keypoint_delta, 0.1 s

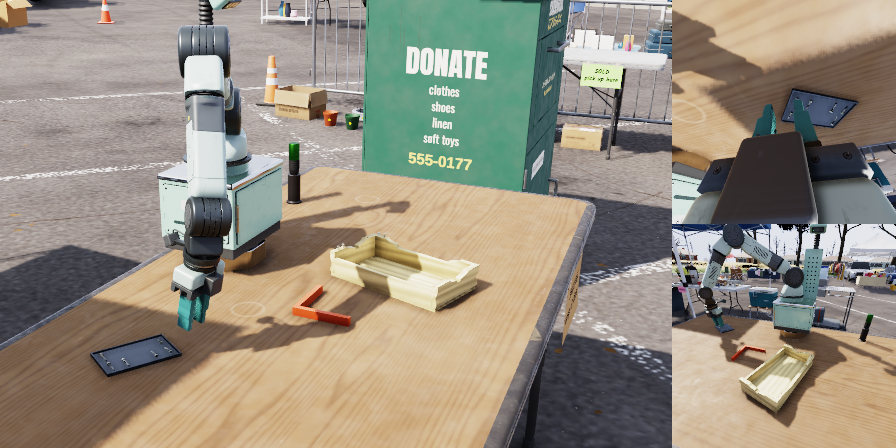R -265 692 1381, -19 97 12, -50 0 -86, 28. Camera 770, 1 34 94, 100 -2 0

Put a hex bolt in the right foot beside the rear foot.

R442506487525505488514504496
